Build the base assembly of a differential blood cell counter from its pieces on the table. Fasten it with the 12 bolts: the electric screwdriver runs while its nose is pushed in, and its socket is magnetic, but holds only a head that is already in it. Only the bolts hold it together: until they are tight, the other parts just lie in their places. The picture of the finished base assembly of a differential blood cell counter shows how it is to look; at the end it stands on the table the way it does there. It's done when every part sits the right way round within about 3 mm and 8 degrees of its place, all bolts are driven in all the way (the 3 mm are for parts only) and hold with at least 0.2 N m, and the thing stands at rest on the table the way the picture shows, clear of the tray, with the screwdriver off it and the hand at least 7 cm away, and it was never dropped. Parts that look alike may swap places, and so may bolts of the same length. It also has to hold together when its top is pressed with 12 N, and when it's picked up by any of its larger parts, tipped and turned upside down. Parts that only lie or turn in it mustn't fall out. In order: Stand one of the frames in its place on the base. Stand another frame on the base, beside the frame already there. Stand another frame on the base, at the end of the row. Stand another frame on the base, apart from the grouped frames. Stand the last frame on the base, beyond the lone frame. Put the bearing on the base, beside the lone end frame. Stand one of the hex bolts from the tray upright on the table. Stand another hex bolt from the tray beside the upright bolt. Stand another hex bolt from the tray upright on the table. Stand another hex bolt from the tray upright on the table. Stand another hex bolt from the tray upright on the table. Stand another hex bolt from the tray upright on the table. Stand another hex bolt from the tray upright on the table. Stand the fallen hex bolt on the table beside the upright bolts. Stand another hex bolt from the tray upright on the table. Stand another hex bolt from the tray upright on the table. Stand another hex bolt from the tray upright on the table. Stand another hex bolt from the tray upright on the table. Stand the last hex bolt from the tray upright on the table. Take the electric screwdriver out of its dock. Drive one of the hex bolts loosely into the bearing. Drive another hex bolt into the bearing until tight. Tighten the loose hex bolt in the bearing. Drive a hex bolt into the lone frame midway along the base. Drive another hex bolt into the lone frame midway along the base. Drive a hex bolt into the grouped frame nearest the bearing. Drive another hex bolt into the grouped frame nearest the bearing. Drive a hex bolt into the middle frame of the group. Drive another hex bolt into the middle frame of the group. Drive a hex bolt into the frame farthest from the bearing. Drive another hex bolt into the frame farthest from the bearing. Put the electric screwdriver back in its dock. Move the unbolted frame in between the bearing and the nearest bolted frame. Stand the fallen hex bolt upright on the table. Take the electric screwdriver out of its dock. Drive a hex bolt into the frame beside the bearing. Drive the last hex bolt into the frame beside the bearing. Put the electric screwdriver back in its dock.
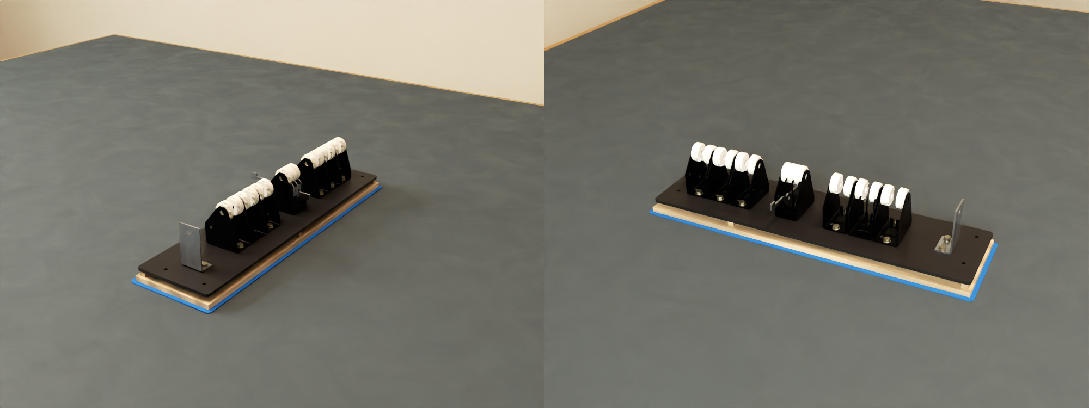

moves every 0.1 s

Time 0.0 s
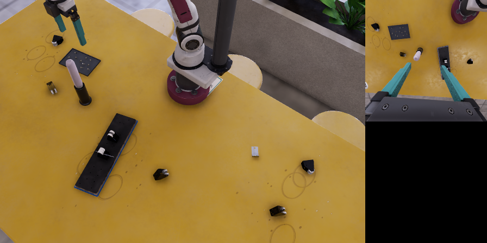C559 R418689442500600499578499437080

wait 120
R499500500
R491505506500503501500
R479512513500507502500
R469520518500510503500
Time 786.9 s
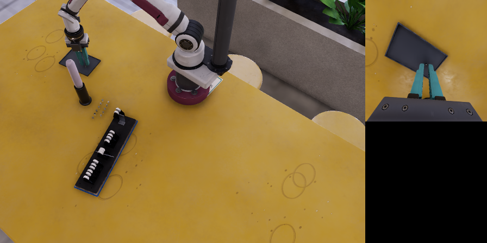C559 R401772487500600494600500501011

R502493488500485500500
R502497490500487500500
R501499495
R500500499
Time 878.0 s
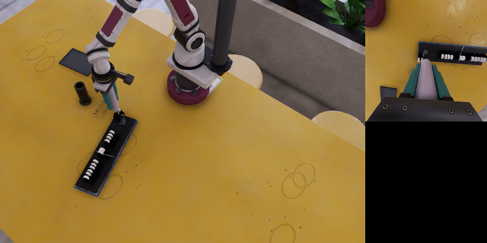C559 R441743418500600500463500407029

R500504500
R500504500
hold
R500502499
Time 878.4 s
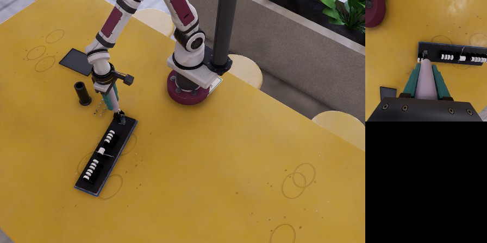C559 R442744417500600500463500407029

hold
hold
R501502501
R502502502
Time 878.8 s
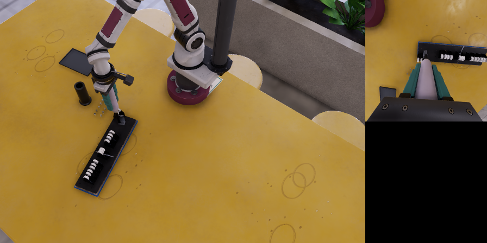C559 R441744417499600500463500407029

hold
R500503502
R499503502
hold
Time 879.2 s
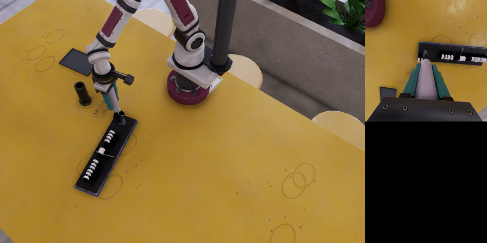C559 R442744418500600500463500407029

R498502501
R498502499
R499502499
R500502498
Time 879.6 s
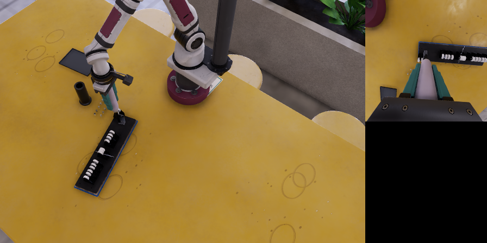C559 R441744418500600501463501407029

hold
R501501499
R501501500
hold
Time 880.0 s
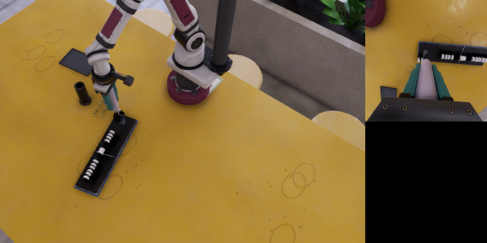C559 R441744417500600501463501407029

R500502500
R500501500
R500498500
hold
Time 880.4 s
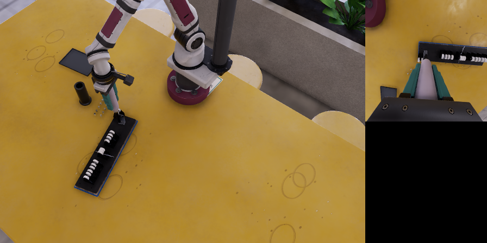C559 R441743418500600501463501407029

hold
hold
hold
hold
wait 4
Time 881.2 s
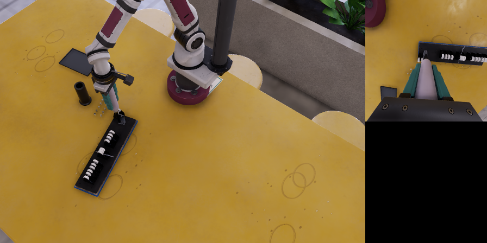C559 R441743418500600501463501407029

hold
hold
hold
hold
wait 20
